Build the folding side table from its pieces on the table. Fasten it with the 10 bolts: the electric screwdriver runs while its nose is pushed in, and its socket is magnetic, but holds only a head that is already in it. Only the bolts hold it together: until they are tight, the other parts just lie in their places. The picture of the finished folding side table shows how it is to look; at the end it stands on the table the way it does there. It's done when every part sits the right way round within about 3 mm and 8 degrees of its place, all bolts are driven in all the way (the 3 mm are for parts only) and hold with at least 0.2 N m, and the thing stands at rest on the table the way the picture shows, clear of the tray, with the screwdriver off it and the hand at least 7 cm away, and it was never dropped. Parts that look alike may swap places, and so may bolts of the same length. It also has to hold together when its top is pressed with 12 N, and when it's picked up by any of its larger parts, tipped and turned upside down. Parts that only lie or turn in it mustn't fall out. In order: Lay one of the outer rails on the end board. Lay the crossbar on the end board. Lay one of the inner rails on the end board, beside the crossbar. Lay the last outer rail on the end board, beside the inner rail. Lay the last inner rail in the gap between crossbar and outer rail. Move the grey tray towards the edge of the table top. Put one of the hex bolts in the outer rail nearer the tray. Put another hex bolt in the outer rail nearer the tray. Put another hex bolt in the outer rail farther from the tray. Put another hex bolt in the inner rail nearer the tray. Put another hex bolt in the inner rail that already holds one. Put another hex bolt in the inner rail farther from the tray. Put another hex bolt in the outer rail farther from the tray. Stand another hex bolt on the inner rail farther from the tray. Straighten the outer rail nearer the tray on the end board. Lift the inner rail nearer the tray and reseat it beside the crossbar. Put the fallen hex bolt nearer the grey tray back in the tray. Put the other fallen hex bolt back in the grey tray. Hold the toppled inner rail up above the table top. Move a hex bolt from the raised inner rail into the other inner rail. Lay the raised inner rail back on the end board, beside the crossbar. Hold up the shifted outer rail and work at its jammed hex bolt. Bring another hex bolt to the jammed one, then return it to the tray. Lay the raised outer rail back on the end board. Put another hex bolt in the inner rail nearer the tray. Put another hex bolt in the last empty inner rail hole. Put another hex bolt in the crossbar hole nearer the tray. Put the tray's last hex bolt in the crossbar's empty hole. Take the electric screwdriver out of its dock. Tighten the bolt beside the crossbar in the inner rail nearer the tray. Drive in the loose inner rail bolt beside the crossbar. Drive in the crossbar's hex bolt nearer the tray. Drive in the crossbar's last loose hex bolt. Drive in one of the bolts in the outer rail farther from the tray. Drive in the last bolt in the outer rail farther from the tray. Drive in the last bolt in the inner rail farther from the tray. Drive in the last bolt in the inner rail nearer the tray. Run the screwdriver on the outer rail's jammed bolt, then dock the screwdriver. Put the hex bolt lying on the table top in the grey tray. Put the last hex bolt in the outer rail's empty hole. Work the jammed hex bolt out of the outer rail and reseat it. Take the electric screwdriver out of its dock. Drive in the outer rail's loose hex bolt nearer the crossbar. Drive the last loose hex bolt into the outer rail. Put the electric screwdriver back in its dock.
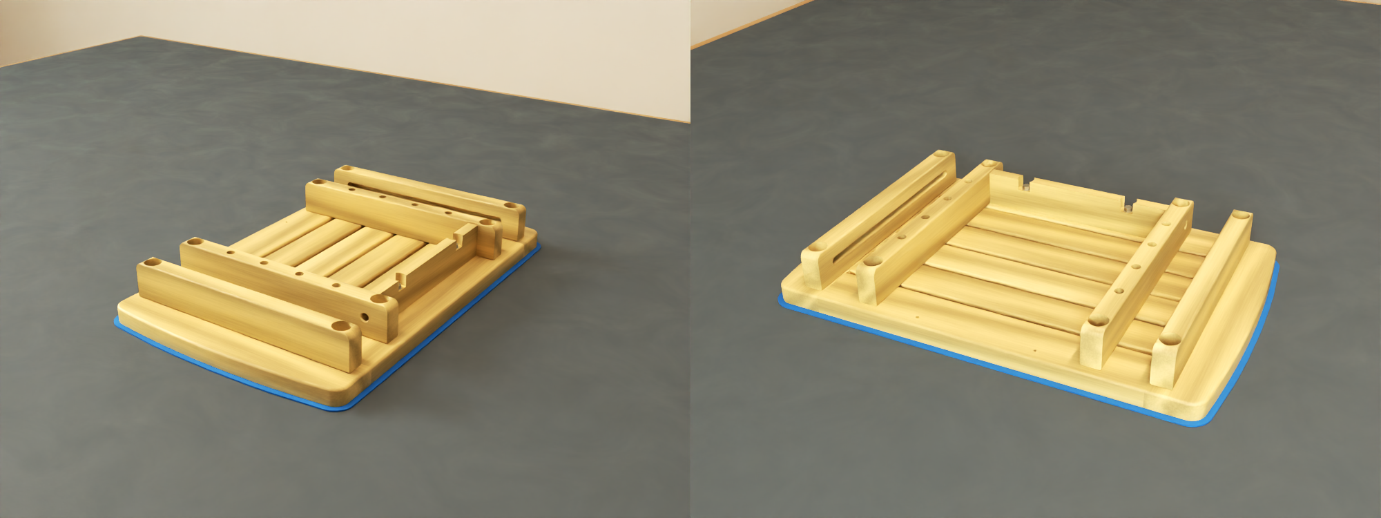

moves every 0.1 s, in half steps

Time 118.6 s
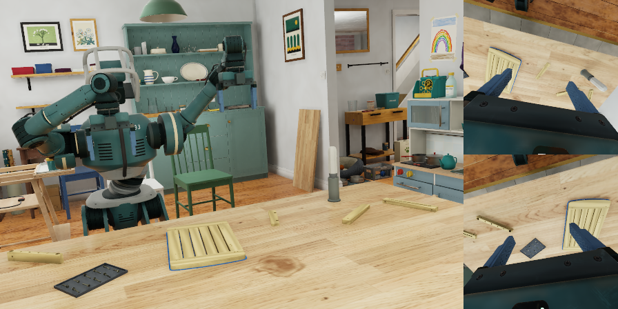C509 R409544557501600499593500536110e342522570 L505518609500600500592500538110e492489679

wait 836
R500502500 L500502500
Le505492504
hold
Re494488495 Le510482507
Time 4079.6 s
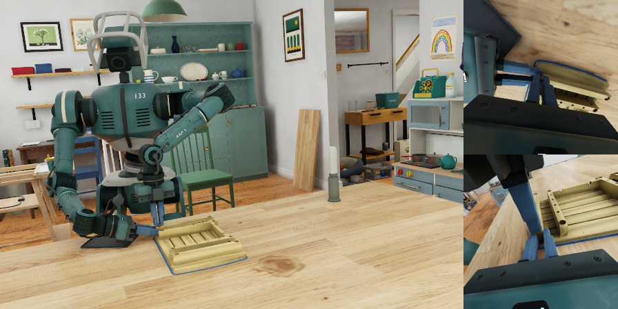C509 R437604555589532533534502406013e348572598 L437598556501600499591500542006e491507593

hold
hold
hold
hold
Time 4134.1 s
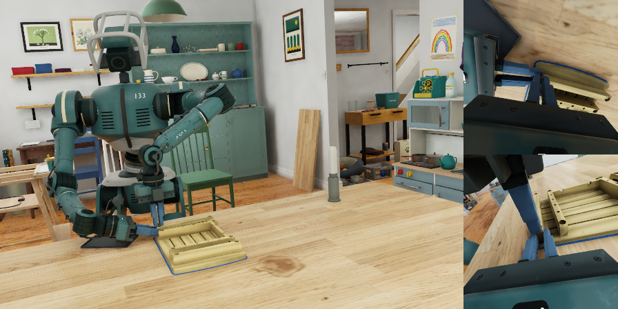C509 R437604555589532533534501406013e349572598 L437598556501600500591499542006e491508593

hold
hold
hold
hold
hold
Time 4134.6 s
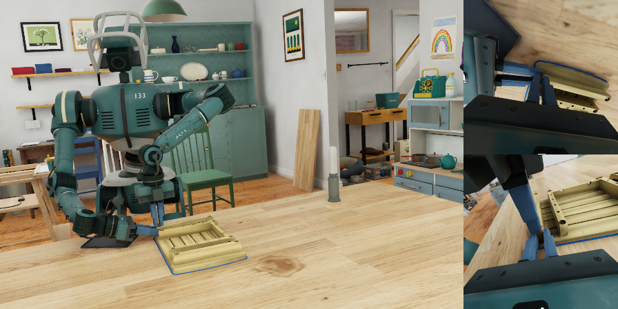C509 R437604555589532533534502406013e349572598 L437598556501600500591499542006e491508593

hold
hold
hold
hold
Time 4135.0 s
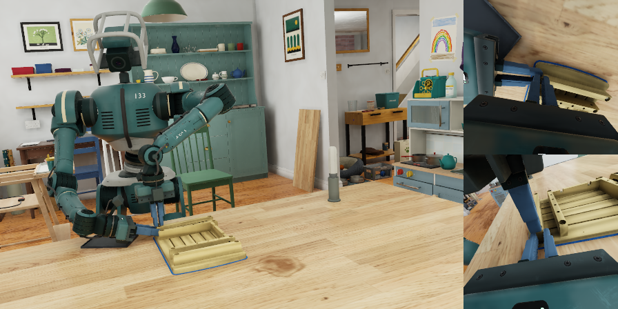C509 R437604555589532533534502406013e349572598 L437598556501600500591499542006e491508593

hold
hold
hold
hold
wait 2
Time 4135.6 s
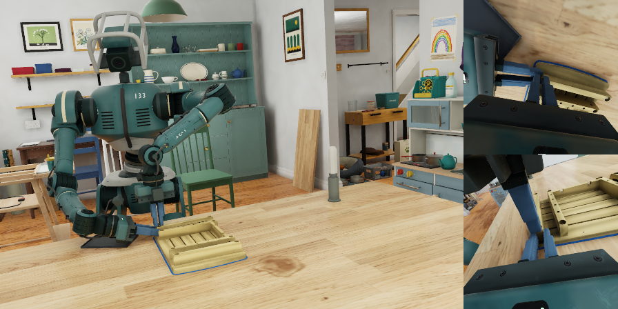C509 R437604555589532533534501406013e349572598 L437598556501600500591499542006e491508593

hold
hold
hold
hold
hold
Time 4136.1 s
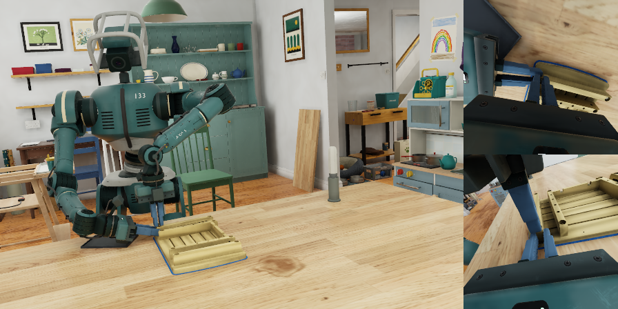C509 R437604555589532533534501406013e349572598 L437598556501600500591499542006e491508593

hold
hold
hold
hold
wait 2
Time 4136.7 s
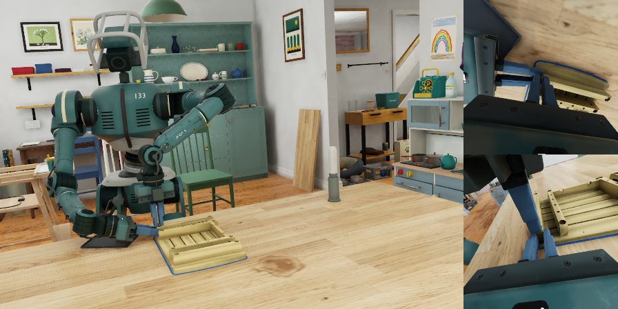C509 R437604555589532533534501406013e349572598 L437598556501600500591499542006e491508593

hold
hold
hold
hold
hold
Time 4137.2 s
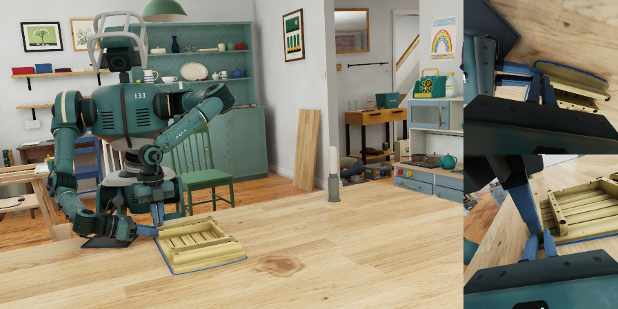C509 R437604555589532533534501406013e349572598 L437598556501600500591499542006e491508593

hold
hold
hold
hold
hold
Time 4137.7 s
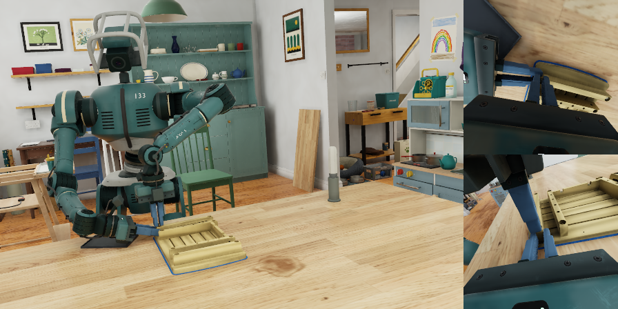C509 R437604555589532533534501406013e349572598 L437598556501600500591499542006e491508593

hold
hold
hold
hold
hold
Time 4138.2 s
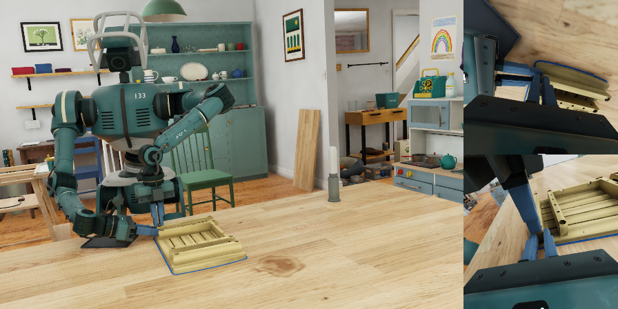C509 R437604555589532533534501406013e349572598 L437598556501600500591499542006e491508593

hold
hold
hold
hold
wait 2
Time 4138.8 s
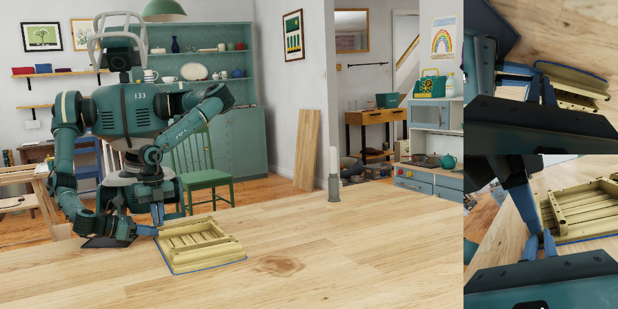C509 R437604555589532533534501406013e349572598 L437598556501600500591499542006e491508593

hold
hold
hold
hold
hold
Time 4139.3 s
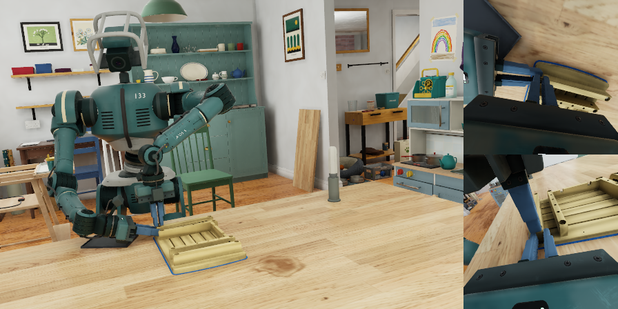C509 R437604555589532533534501406013e349572598 L437598556501600500591499542006e491508593

hold
hold
hold
hold
hold
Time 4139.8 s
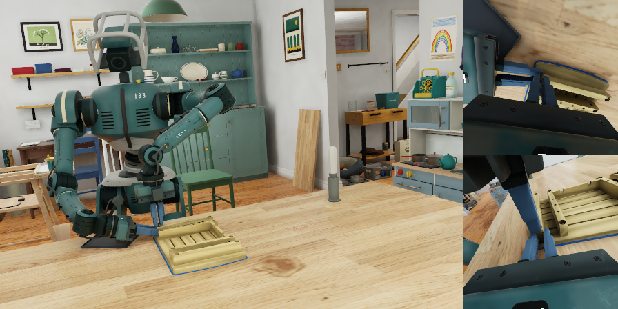C509 R437604555589532533534501406013e349572598 L437598556501600500591499542006e491508593

hold
hold
hold
hold
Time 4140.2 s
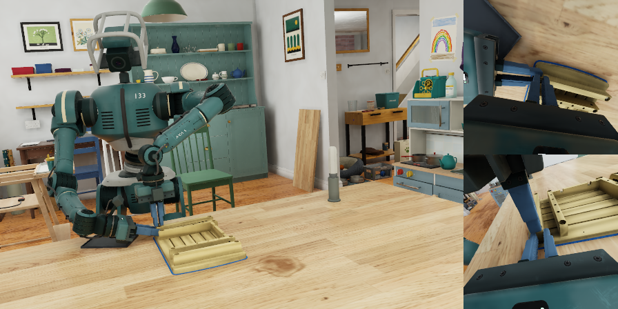C509 R437604555589532533534501406013e349572598 L437598556501600500591499542006e491508593

hold
hold
hold
hold
hold
